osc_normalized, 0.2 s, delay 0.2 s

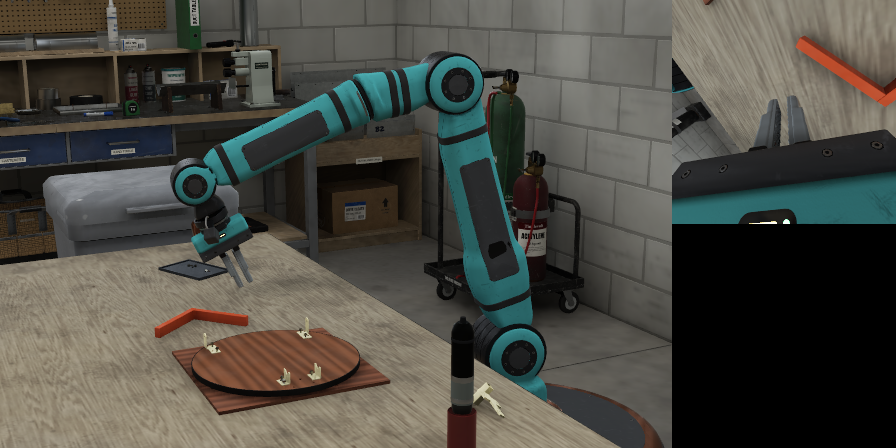R 616 -116 81, -40 7 -91, 90 -14 -41, 10. Camera 1220 1724 644, -39 -89 -23, -91 41 -2

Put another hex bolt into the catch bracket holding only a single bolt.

[-0.015, -0.184, -0.002, -0.085, 0.029, -0.203, 0.82]
